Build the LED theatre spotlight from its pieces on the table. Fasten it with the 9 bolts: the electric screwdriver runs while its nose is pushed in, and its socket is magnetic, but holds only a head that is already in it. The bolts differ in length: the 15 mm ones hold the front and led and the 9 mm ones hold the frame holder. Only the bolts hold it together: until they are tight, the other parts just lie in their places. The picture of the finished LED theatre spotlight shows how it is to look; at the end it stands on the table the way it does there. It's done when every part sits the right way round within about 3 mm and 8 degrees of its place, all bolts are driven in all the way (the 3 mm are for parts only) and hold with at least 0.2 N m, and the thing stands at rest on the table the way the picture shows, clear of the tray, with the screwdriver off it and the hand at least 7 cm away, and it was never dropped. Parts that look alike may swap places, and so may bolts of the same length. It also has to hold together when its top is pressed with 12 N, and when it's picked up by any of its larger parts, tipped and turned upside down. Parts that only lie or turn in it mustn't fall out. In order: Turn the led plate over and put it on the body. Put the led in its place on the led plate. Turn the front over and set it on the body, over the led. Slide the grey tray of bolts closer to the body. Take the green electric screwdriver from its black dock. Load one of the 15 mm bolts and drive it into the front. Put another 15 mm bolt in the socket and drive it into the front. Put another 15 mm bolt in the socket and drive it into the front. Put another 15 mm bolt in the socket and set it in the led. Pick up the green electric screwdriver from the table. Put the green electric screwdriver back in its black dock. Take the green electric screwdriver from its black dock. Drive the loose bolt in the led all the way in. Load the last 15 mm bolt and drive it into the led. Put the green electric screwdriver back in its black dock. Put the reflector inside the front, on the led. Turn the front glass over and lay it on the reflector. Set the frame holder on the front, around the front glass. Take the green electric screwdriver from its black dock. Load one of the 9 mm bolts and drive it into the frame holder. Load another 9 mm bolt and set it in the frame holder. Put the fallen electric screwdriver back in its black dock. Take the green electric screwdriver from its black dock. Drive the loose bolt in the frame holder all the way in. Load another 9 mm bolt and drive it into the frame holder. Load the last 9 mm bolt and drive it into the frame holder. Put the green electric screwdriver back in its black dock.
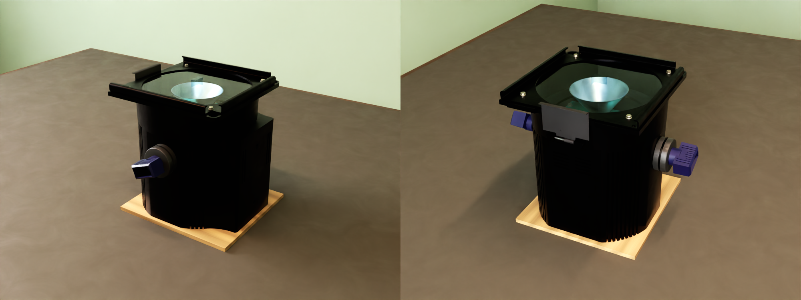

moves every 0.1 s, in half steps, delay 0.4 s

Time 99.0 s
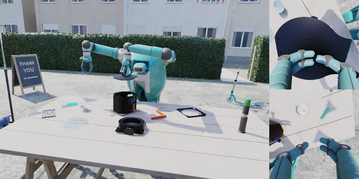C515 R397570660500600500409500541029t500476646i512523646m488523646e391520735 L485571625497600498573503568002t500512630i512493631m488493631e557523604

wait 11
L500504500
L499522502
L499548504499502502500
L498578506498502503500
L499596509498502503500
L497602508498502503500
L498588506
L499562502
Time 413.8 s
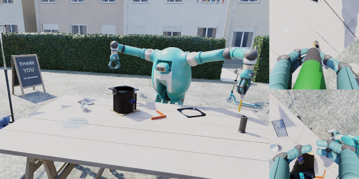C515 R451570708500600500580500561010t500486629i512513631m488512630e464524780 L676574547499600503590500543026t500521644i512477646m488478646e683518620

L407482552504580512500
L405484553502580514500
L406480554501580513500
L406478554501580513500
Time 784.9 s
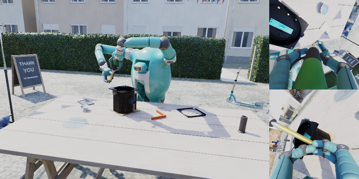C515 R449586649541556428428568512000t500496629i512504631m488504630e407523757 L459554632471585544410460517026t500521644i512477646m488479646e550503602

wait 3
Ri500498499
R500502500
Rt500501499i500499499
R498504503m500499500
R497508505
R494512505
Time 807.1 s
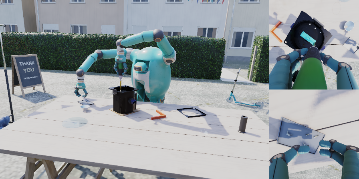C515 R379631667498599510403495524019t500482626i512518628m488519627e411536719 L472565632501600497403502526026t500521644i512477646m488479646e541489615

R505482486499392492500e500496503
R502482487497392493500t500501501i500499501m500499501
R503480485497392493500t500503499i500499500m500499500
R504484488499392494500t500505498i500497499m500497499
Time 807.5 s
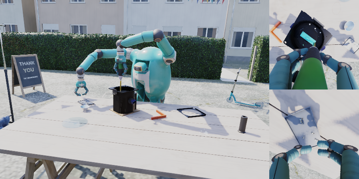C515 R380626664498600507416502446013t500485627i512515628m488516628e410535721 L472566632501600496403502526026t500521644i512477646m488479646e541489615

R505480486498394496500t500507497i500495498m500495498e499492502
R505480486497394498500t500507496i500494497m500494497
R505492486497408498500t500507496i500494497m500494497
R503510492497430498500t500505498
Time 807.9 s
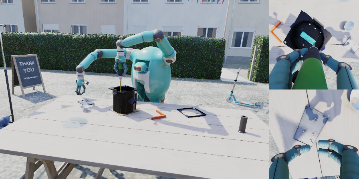C515 R381622662499600504481504402016t500483629i512516631m488517630e410535722 L472566632501600497403502526026t500521644i512477646m488479646e541489615

R502526494498458499500t500495504i500502503m500502503
R501532496
R500524497
R498508499500500500500
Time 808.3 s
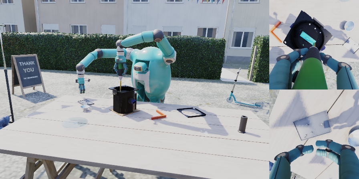C515 R382619659499600501554501416003t500491625i512511628m488511628e410535722 L472566632501600497403502526026t500521644i512477646m488479646e541489615

Ri500501500
hold
R500502500
hold
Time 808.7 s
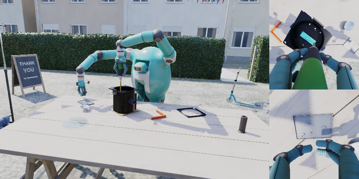C515 R382625658500600501569500427008t500487629i512512631m488512630e411539721 L472566632501600497403502526026t500521644i512477646m488479646e541490615

hold
Lt500480491
hold
hold
hold
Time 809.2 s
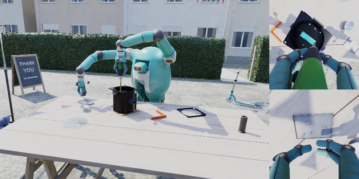C515 R382625658500600500569500427010t500486629i512513631m488513630e411539721 L472566632501600497403502526026t500521644i512477646m488479646e541489615

Li500519494
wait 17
L502498501
L502492501
L500492500
L500492500
hold
L502500501
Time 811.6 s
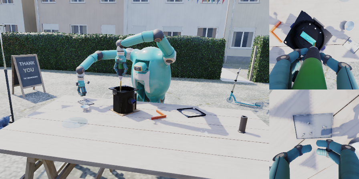C515 R382625658500600500569500427010t500486629i512513631m488513630e411539721 L472566632501600497403502526026t500521644i512477646m488479646e541489615

L500502500
L500504500
L500504500
L500506500
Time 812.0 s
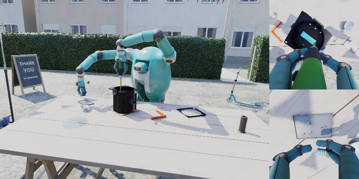C515 R382625658500600500569500427010t500486629i512513631m488513630e411539721 L472565632501600497403502526026t500521644i512476646m488479646e541489615

L500504500
hold
hold
hold
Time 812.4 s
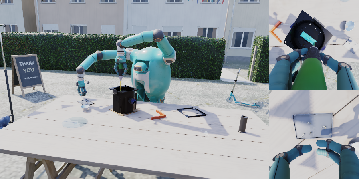C515 R382625658500600500569500427010t500486629i512513631m488513630e411539721 L472566632501600497403502526026t500521644i512476646m488479646e541489614

hold
hold
hold
hold
hold
hold
hold
hold
hold
hold
Li500519493
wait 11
L500500500
L500504500
L500508500
L500506500
L500502500
hold
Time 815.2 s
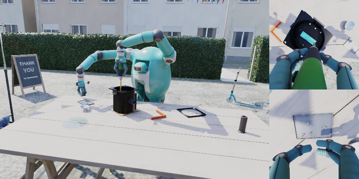C515 R382625658500600500569500427010t500486629i512513631m488513630e411539721 L472567632501600497403502526026t500521644i512476646m488479646e541490614

hold
hold
hold
hold
hold
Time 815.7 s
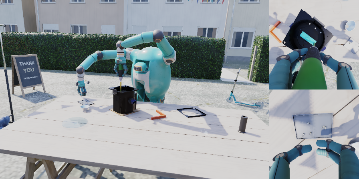C515 R382625658500600500569500427010t500486629i512513631m488513630e411539721 L472568632501600497403502526026t500521644i512476646m488479646e541490614

Lt500481492
Li500518494
L500502500t500491497i500509498m500506499
Lt500501500i500500501m500499500
Lt500502500i500498500m500498500
Lt500502500i500497500m500497500
Lt500503500i500496500m500496500
L500502500t500503500i500497500
hold
Lt500503500m500498500
Lt500503501m500498500
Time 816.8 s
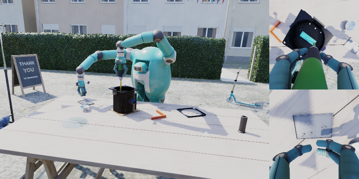C515 R382625658500600501569500427010t500486629i512513631m488513630e411539721 L472568632501600497403502526031t500523644i512474646m488477646e540490614

Lt500503501
Lm500498500
hold
Lt500501500
hold
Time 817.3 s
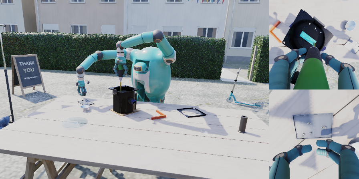C515 R382625658500600500569500427010t500486629i512513631m488513630e411539721 L472569632501600497403502526039t500528645i512471646m488472646e540491614

hold
hold
hold
hold
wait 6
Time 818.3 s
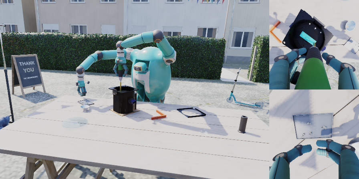C515 R382625658500600500569500427010t500486629i512513631m488513630e411539721 L472569632501600497403502526042t500530645i512471646m488471646e540491614

hold
hold
hold
hold
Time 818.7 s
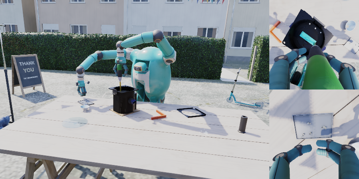C515 R382625658500600500569500427010t500486629i512513631m488513630e411539721 L472569632501600497403502526042t500530645i512471646m488471646e540491614

hold
hold
hold
hold
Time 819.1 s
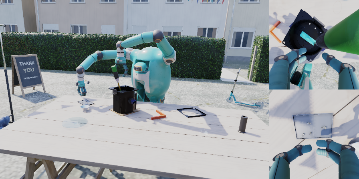C515 R382625658500600500569500427010t500486629i512513631m488513630e411539721 L472569632501600497403502526042t500530645i512471646m488471646e540491614

hold
hold
hold
hold
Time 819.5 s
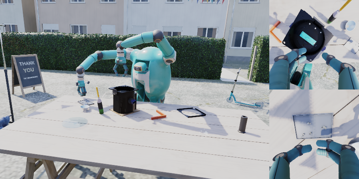C515 R382625658500600500569500427010t500486629i512513631m488513630e411539721 L472569632501600497403502526042t500530645i512471646m488471646e540491614

hold
hold
hold
hold
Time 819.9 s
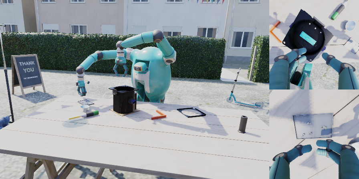C515 R382625658500600500569500427010t500486629i512513631m488513630e411539721 L472569632501600497403502526042t500530645i512471646m488471646e540491614

L500500497497500500500
L500500497494500501500
hold
hold
hold
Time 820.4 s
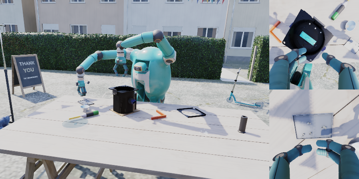C515 R382625658500600500569500427010t500486629i512513631m488513630e411539721 L472569632501600497403502526042t500530645i512471646m488471646e540491614

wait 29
L500498497497500500500
L499498494494500501500
hold
hold
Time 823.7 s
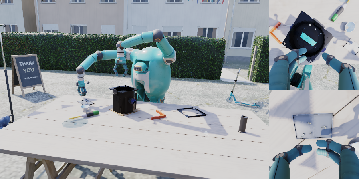C515 R382625658500600500569500427010t500486629i512513631m488513630e411539721 L472569632501600494403502526042t500530645i512471646m488471646e540490615

hold
hold
hold
hold
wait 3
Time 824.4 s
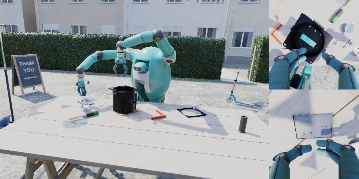C515 R382625658500600500569500427010t500486629i512513631m488513630e411539721 L472568631500600492403503526042t500530645i512471646m488471646e540489615

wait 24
L500500500499500502500
L498500499496500502500
L500500497494500501500
hold
L500500500
hold
hold
hold
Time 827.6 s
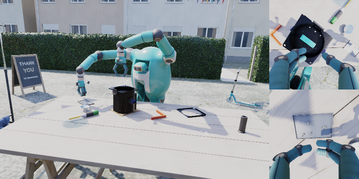C515 R382625658500600500569500427010t500486629i512513631m488513630e411539721 L472568631499599489403502526042t500530645i512471646m488471646e540489616

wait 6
Lt500495500i500505500m500504500
hold
Lt500495500m500504500
Lt500495500i500505500m500504500
Lt500495500m500504500
Lt500496500i500504500m500504500
Lt500496500i500504500m500504500
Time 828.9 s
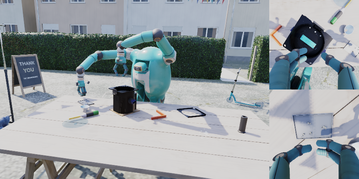C515 R382625658500600500569500427010t500486629i512513631m488513630e411539721 L472568631500599489403502526035t500527645i512474646m488473646e540489616

Lt500496500i500504500m500504500
Lt500496500i500504500m500504500
Lt500496500i500504500m500504500
Lt500496500i500504500m500504500
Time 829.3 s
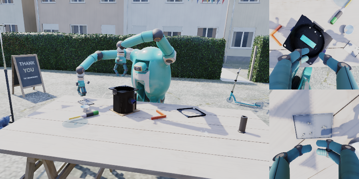C515 R382625658500600500569500427010t500486629i512513631m488513630e411539721 L472568631500599489403502526025t500521645i512479646m488478646e540489616

Lt500496500i500504500m500504500
Lt500496500i500504500m500504500
Lt500496500i500504500m500504500
Lt500496500i500505500m500504500
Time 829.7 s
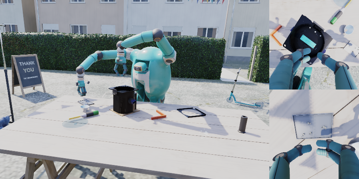C515 R382625658500600500569500427010t500486629i512513631m488513630e411539721 L472568631500599489403502526016t500516645i512484646m488482646e540489616

Lt500496500i500505500m500504500
Lt500496500i500505500m500504500
Lt500496500i500505500m500504500
Lm500504500
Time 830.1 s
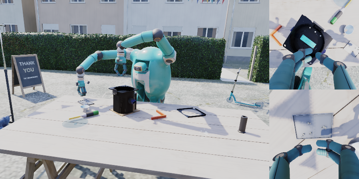C515 R382625658500600500569500427010t500486629i512513631m488513630e411539721 L472568631500599489403502526007t500512645i512488646m488487646e540489616

Lm500504500
Lt500497499i500502499m500501499
Lt500490495i500508496m500506497
Lt500483490i500514493m500512494
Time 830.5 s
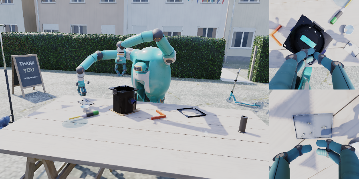C515 R382625658500600500569500427010t500486629i512513631m488513630e411539721 L472568631500599489403502526000t500507645i512494647m488491646e540489616

Lt500479487i500518491m500516492
hold
Lt500482489i500515492m500513493
Li500515492
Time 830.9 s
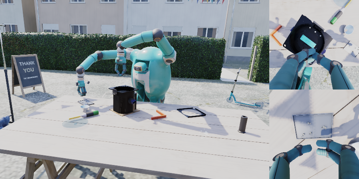C515 R382625658500600500569500427010t500486629i512513631m488513630e411539721 L472568631500599489403502526000t500503644i512496646m488495645e540489616

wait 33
L500502503e500492507
L501504508
L500502510
L501504508
R500500500 L503504507
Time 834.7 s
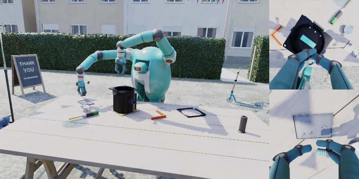C515 R382625658500600500569500427010t500486629i512513631m488513630e411539721 L472568631500599489403502526000t500501643i512498645m488497644e540489616

L503502507
L504502508
L503504509
L501504508
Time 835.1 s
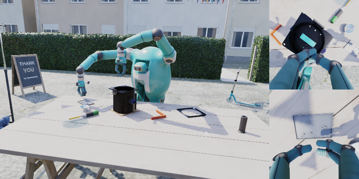C515 R382625658500600501569500427010t500486629i512513631m488513630e411539721 L472569633500599489403503526000t500501643i512498645m488497644e540488617

L500504507
L501502506
L502502504
hold
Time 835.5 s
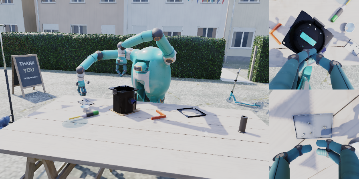C515 R382625658500600500569500427010t500486629i512513631m488513630e411539721 L473570634500599489403502526000t500501643i512498645m488497644e540487617

L500502500
hold
hold
hold
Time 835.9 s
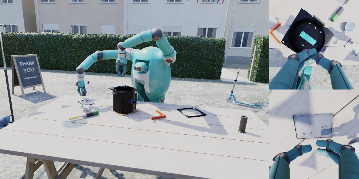C515 R382625658500600500569500427010t500486629i512513631m488513630e411539721 L473570636500599489403502526000t500501643i512498645m488497644e539487618

hold
L500502500
hold
hold
L501500498
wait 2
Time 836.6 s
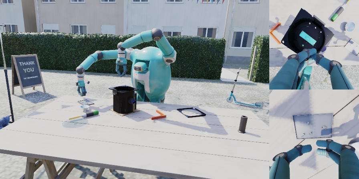C515 R382625658500600500569500427010t500486629i512513631m488513630e411539721 L473571635500599489403502526000t500501643i512498645m488497644e539487617

L500502500
hold
hold
hold
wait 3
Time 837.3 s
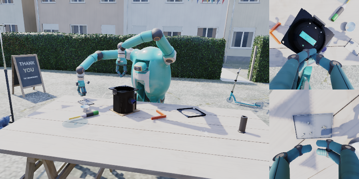C515 R382625658500600500569500427010t500486629i512513631m488513630e411539721 L473571635500599489403502526000t500501643i512498645m488497644e539488617

hold
hold
L500502500
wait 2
L497500500
hold
L500500500
L502502501
hold
L500502500
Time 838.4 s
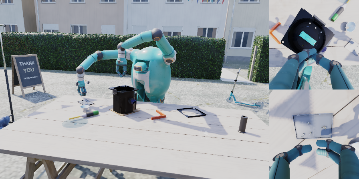C515 R382625658500600500569500427010t500486629i512513631m488513630e411539721 L473571635500599489403502526000t500501643i512498645m488497644e539488617

hold
hold
hold
hold
hold
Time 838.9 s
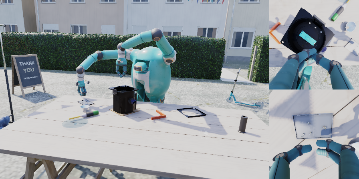C515 R382625658500600500569500427010t500486629i512513631m488513630e411539721 L473572635500599489403503526000t500501643i512498645m488497644e539488617

L500502500
hold
hold
hold
L500502500
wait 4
